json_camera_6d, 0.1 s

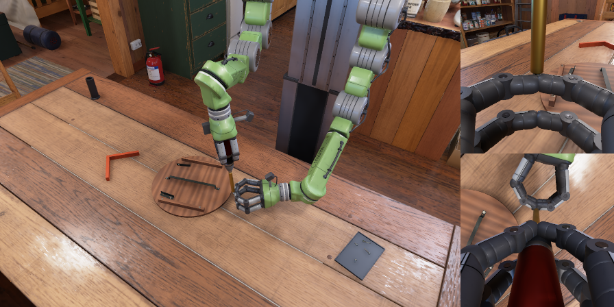R -7 11 968, 14 77 63, 25 59 -77, 0, tips 20 -5 145, 18 6 145, -18 8 145, -18 -11 146. L 10 141 1078, -99 10 7, -1 -64 77, 0, tips 19 5 131, 18 -5 130, -18 -5 130, -18 6 130. Base. Camera 1710, 0 -74 -68
{"right": {"position": [-0.007, 0.011, 0.968], "rotation": [0.957, -0.264, 0.116, 0.255, 0.585, -0.770], "gripper": 0.000, "thumb": [0.020, -0.005, 0.145], "index": [0.018, 0.006, 0.145], "middle": [-0.018, 0.008, 0.145], "ring": [-0.018, -0.011, 0.146]}, "left": {"position": [0.010, 0.141, 1.078], "rotation": [-0.120, -0.759, -0.640, -0.010, -0.643, 0.765], "gripper": 0.000, "thumb": [0.019, 0.005, 0.131], "index": [0.018, -0.005, 0.130], "middle": [-0.018, -0.005, 0.130], "ring": [-0.018, 0.006, 0.130]}, "base": [0.000, 0.000, 0.000]}

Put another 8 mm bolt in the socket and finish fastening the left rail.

{"right": {"position": [-0.007, 0.011, 0.969], "rotation": [0.989, -0.140, -0.041, 0.057, 0.628, -0.776], "gripper": 0.000, "thumb": [0.018, 0.003, 0.141], "index": [0.018, -0.007, 0.139], "middle": [-0.018, -0.005, 0.139], "ring": [-0.018, 0.003, 0.139]}, "left": {"position": [0.010, 0.140, 1.077], "rotation": [-0.120, -0.760, -0.639, -0.010, -0.643, 0.766], "gripper": 0.000, "thumb": [0.018, -0.002, 0.127], "index": [0.018, 0.007, 0.121], "middle": [-0.018, 0.006, 0.123], "ring": [-0.018, -0.006, 0.123]}, "base": [0.000, 0.000, 0.000]}
